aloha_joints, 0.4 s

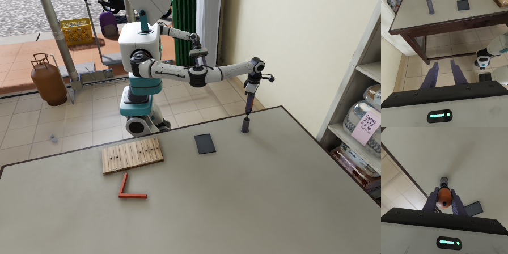R joints 91 30 -88 47 -91 92 -134, 621 -315 937, 0 0 -100, -50 -87 0, 37. L joints 27 72 -39 110 -72 56 -59, 425 215 881, 17 -69 -70, -97 -24 0, 40. Torso joints 358. Base. Camera 224 -1380 1761, 5 75 -66, 100 -8 -2
[0.472, 1.248, -0.683, 1.916, -1.248, 0.983, -1.024, 0.31, 1.582, 0.531, -1.541, 0.814, -1.586, 1.603, -2.332, 0.29, 0.358, 0.000, 0.000, 0.000]

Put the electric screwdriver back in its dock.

[0.471, 1.249, -0.683, 1.917, -1.248, 0.982, -1.025, 0.31, 1.566, 0.529, -1.543, 0.812, -1.589, 1.587, -2.333, 0.22, 0.358, 0.000, 0.000, 0.000]
